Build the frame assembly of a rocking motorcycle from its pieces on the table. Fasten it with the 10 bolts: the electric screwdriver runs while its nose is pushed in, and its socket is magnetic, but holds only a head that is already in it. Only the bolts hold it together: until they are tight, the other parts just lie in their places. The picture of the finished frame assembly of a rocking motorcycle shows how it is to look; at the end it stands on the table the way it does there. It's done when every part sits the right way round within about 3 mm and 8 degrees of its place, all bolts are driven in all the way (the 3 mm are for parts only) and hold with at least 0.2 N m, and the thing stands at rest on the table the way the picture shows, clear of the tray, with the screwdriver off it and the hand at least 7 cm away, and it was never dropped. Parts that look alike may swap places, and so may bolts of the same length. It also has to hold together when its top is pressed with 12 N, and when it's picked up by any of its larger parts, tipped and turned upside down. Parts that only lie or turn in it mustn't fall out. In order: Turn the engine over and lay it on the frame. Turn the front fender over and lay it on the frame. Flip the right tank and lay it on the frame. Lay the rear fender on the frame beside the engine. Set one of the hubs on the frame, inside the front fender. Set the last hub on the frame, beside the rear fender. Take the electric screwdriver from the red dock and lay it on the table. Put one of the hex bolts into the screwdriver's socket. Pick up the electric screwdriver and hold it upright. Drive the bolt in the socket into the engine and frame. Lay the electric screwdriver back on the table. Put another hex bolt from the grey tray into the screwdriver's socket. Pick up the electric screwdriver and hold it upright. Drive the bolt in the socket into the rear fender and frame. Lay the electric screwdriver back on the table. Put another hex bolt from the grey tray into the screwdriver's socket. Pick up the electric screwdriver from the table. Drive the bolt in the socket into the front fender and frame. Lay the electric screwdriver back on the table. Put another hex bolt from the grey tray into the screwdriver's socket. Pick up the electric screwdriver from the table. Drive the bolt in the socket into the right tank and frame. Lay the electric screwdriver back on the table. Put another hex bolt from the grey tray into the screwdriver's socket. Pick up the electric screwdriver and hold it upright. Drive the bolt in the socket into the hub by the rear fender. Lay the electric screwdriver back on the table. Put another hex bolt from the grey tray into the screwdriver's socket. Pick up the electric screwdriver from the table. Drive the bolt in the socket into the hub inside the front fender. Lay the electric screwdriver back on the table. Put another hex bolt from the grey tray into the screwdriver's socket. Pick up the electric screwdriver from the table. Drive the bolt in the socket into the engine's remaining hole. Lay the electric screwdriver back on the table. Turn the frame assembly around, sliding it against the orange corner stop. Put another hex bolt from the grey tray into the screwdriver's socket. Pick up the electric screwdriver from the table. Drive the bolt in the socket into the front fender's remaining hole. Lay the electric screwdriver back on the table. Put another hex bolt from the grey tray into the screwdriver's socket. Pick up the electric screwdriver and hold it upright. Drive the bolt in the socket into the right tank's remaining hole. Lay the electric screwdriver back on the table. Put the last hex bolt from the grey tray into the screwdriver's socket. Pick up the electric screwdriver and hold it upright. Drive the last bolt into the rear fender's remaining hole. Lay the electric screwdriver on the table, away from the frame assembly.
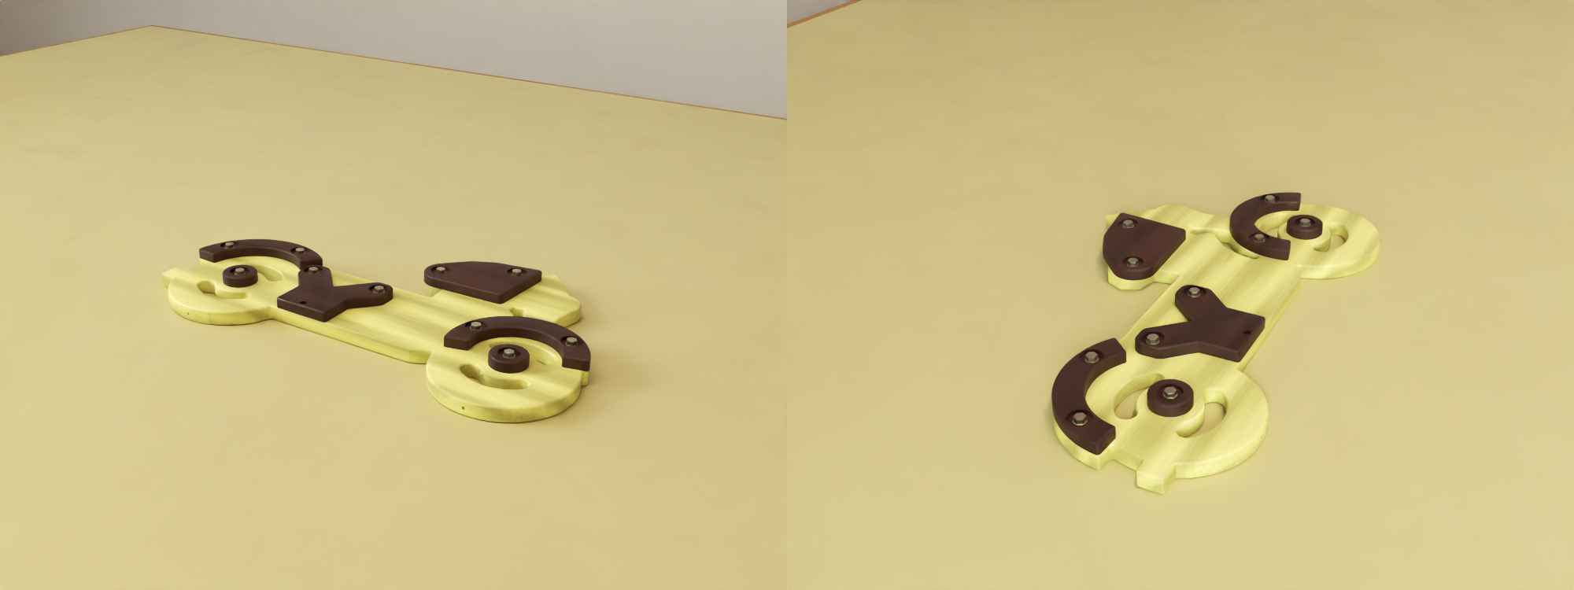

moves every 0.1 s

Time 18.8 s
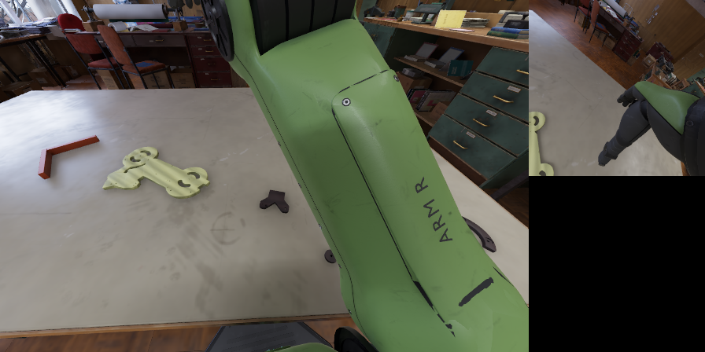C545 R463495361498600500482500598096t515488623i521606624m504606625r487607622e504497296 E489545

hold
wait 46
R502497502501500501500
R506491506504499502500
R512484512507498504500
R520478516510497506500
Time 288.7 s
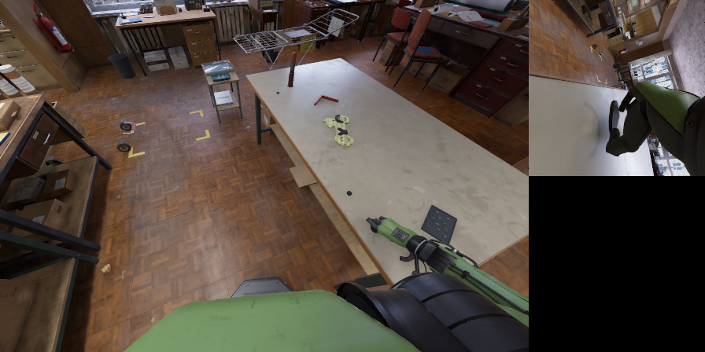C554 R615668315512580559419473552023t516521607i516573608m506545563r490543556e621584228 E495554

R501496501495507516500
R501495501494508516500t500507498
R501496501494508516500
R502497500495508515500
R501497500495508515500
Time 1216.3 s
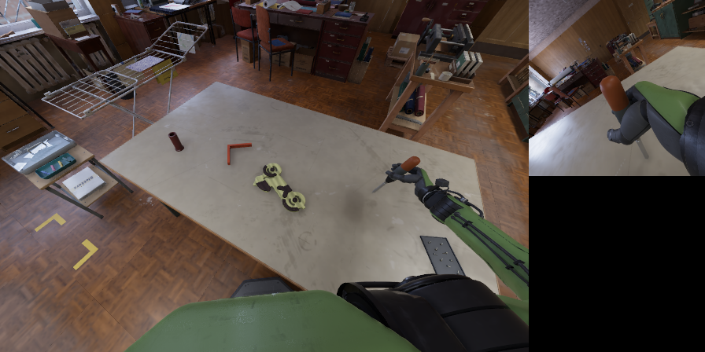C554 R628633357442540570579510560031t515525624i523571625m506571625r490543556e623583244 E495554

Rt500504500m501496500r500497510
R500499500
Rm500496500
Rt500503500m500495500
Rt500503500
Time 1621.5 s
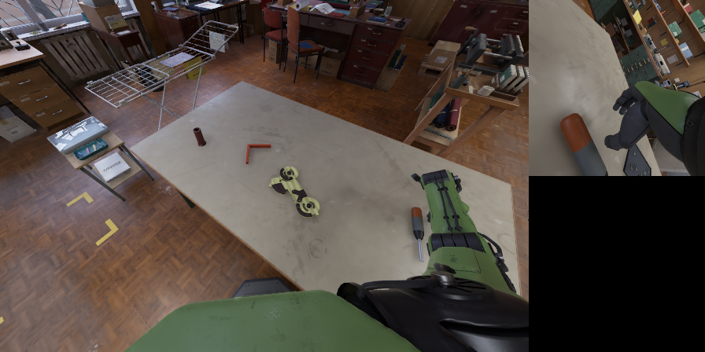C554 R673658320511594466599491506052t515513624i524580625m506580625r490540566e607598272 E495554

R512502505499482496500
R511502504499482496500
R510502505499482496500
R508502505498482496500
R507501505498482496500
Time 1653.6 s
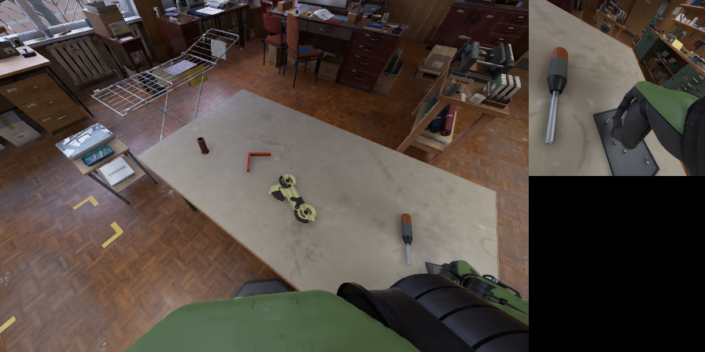C554 R668683276500600507587497550000t518541606i519553607m507545564r489543557e623579224 E495554

R494496502494509489500
R491494503497510491500
R488492506501511494500
R485491508504513496500
R484491510506515496500
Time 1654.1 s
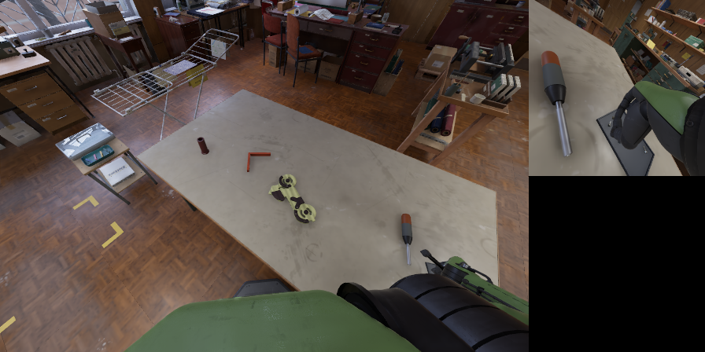C554 R663679279513599505594486531000t518541606i519553607m507545564r489543557e623578225 E495554

R483491509506516496500
R483490506506516495500
R483488504505516494500
R483485504504516493500
R482483502504515493500
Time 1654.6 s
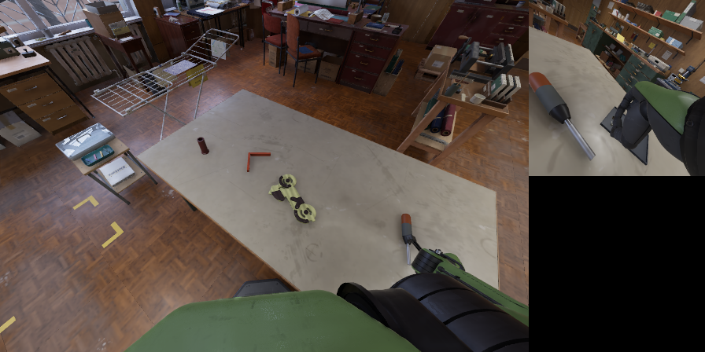C554 R655672282525596509597474500000t518541606i519553607m507545564r489543557e621583224 E495554

R481480500504515493500
R480477498504516492500
R479475497504515492500
R480476495503513493500
R483478495503511494500
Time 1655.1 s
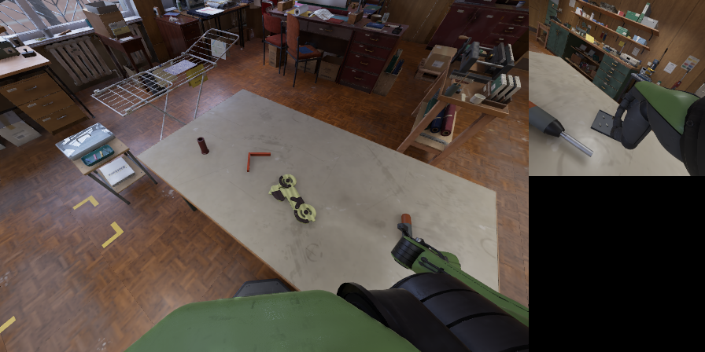C554 R645660281539592507589464474000t518541606i519553607m507545564r489543557e620586225 E495554

R489485496502508495500
hold
R499499499
hold
R500500500
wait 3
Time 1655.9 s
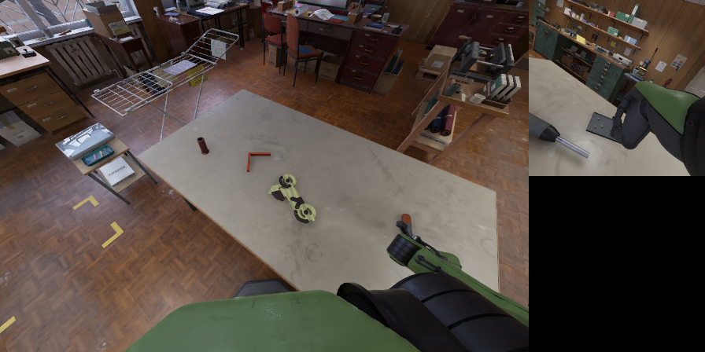C554 R643657280542590506587461469000t518541606i519553607m507545564r489543557e619587225 E495554

R500504500
R500511500
R499519500e500520500
R499524500e499525500
R499525500e499526500
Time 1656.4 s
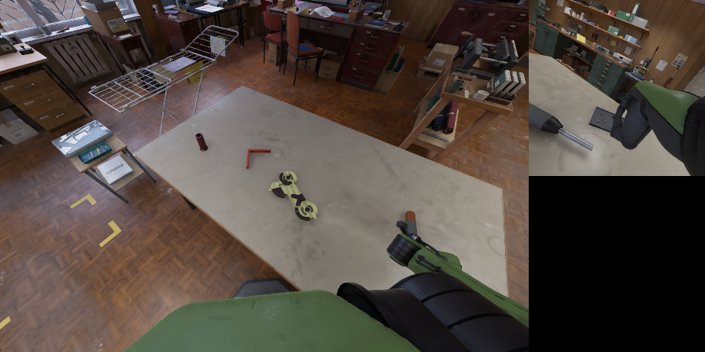C554 R643657280543590506587461469000t518541606i519553607m507545564r489543557e619586225 E495554

R500520501
R500512501
hold
hold
R499500499
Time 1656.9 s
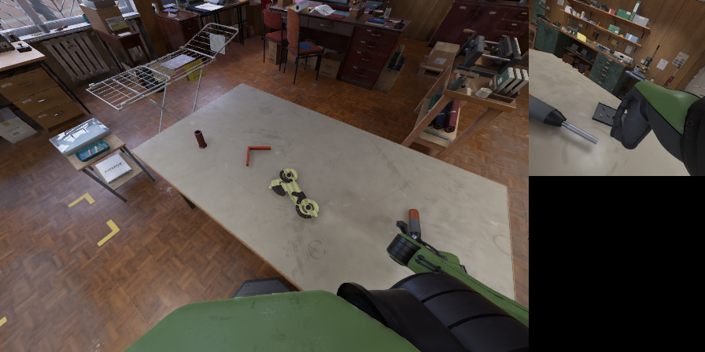C554 R643658280542590506587461469000t518541606i519553607m507545564r489543557e619587225 E495554

hold
hold
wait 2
R500503500
R500511500e500512501
R500519500e500521500
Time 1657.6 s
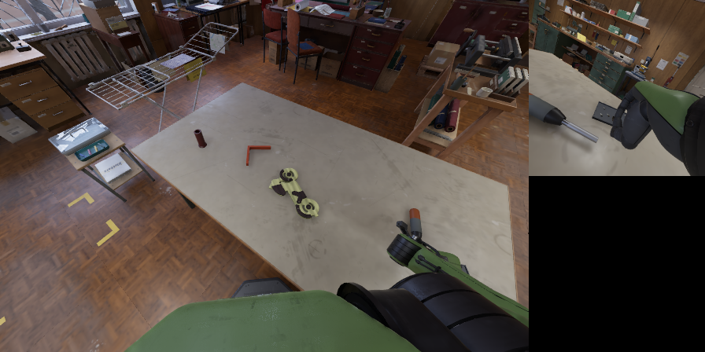C554 R643657280543590506587461469000t518541606i519553607m507545564r489543557e619586225 E495554

R499524501e499525500
R499525501e499526500
R499521500e500522500
R500513500
hold
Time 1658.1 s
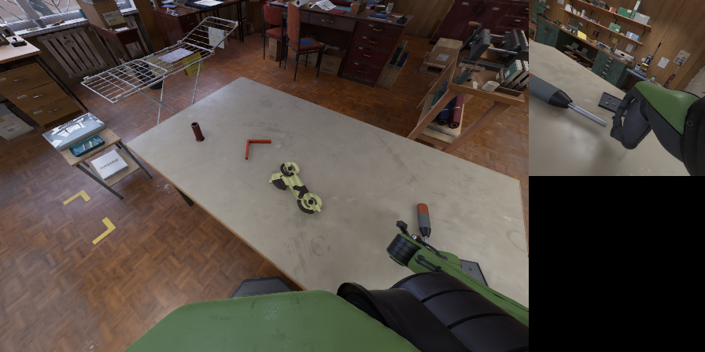C554 R643657280543590506587461469000t518541606i519553607m507545564r489543557e619586225 E495554

hold
hold
hold
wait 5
R499501499500500500500
R497507495501500501500
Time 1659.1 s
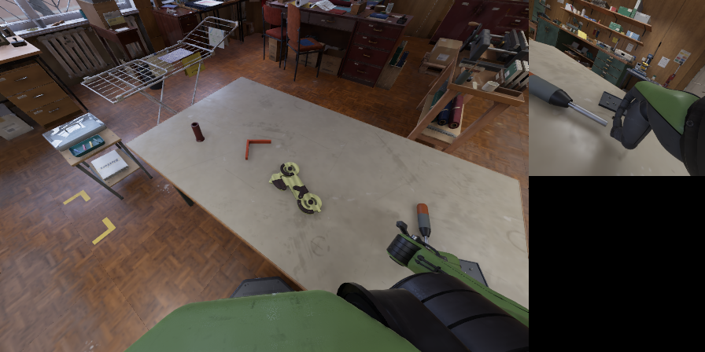C554 R643658280542591507587462469000t518541606i519553607m507545564r489543557e619587225 E495554

R496513491503501503500
R498513494503501503500
R501510502502501502500
R501506506501500501500t500503498
hold
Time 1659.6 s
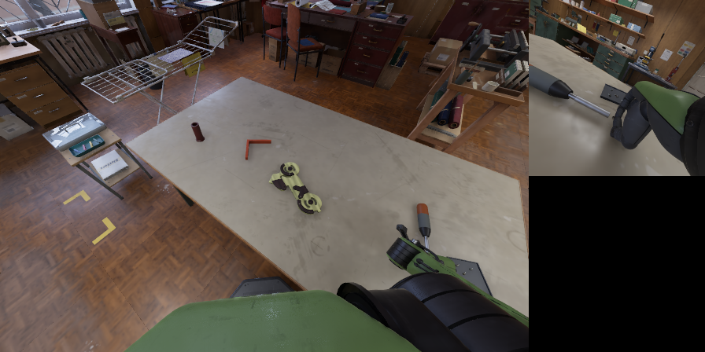C554 R642663279538592509588467467000t518541606i519553607m507545564r489543557e617589223 E495554

hold
hold
hold
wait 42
Ri500498499
hold
